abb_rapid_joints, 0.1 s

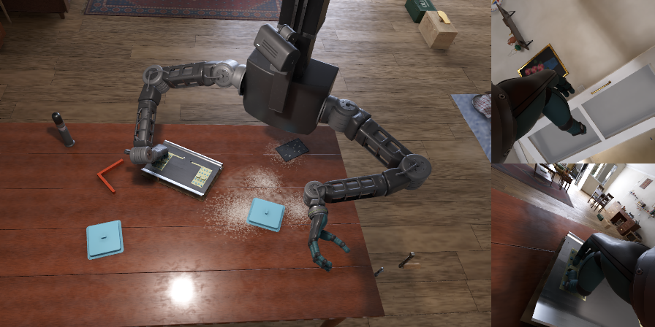R joints 25 71 -48 100 87 -111 -152, 307 -450 33, -8 -1 -100, -100 5 8, 7, tips 18 30 105, 18 60 107, 7 45 63, -10 43 56. L joints 94 68 -103 126 -4 -86 8, 577 389 375, 42 91 0, -91 42 0, 75, tips 15 -2 125, 21 -92 126, 4 -92 125, -12 -92 122. Torso joints 405. Base. Camera 1119 234 1419, -57 -19 -80, -41 91 8
T_ROB_R: MoveAbsJ [25.1,71.2,-47.7,99.5,86.9,-110.5,-152.3], vmax, fine, tool0;
T_ROB_R: g_MoveTo 7.3;
T_ROB_R: Set_thumb [17.8,30.2,104.5];
T_ROB_R: Set_index [18.2,60.2,107.4];
T_ROB_R: Set_middle [6.6,44.7,63.1];
T_ROB_R: Set_ring [-10.0,42.8,55.6];
T_ROB_L: MoveAbsJ [94.2,67.5,-102.8,125.7,-4.5,-86.2,8.3], vmax, fine, tool0;
T_ROB_L: g_MoveTo 74.7;
T_ROB_L: Set_thumb [14.6,-2.1,124.7];
T_ROB_L: Set_index [21.3,-91.8,125.8];
T_ROB_L: Set_middle [4.1,-91.8,125.2];
T_ROB_L: Set_ring [-12.4,-92.0,121.5];
Set_torso [405.3];
Set_base [0.0,0.0,0.0];

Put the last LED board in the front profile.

T_ROB_R: MoveAbsJ [25.4,72.8,-46.7,102.2,88.8,-111.7,-150.7], vmax, fine, tool0;
T_ROB_R: g_MoveTo 12.6;
T_ROB_R: Set_thumb [17.8,27.4,106.7];
T_ROB_R: Set_index [17.7,63.9,107.4];
T_ROB_R: Set_middle [6.6,44.6,69.6];
T_ROB_R: Set_ring [-10.0,40.0,62.5];
T_ROB_L: g_MoveTo 74.9;
T_ROB_L: Set_thumb [14.6,-1.9,124.6];
T_ROB_L: Set_index [21.3,-92.0,125.8];
T_ROB_L: Set_middle [4.1,-91.7,125.3];
T_ROB_L: Set_ring [-12.3,-92.1,121.5];
Set_base [-0.1,0.0,0.0];
